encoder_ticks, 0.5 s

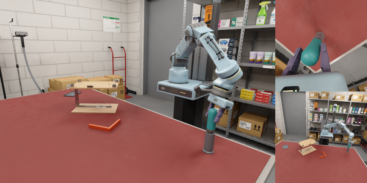R joints -45 60 14 68 -57 66 -93, 518 476 162, 29 -17 -94, -51 -86 0, 47. Torso joints 589. Base. Camera 1221 785 450, -66 -71 -26, -73 68 1
1537,2734,2204,2827,1401,2794,996,47,589,0,0,2048

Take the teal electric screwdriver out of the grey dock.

1533,2750,2202,2815,1400,2790,1000,7,589,0,0,2048
